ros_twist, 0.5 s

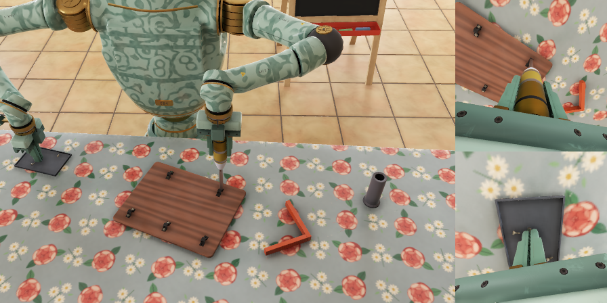R 356 -376 15, 0 0 -100, -100 4 0, 2. L 444 214 173, 1 0 -100, 0 100 0, 37. Base. Camera 1279 308 1012, -70 -6 -71, -8 100 -1

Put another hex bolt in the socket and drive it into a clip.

right_twist: {linear: {x: -0.002, y: 0.010, z: 0.036}, angular: {x: 0.01, y: 0.00, z: -0.05}}
right_gripper: {position: 0.000}
left_twist: {linear: {x: 0.000, y: 0.000, z: -0.007}, angular: {x: 0.00, y: 0.00, z: 0.00}}
left_gripper: {position: 0.027}
cmd_vel: {linear: {x: 0.000, y: 0.000}, angular: {z: 0.000}}
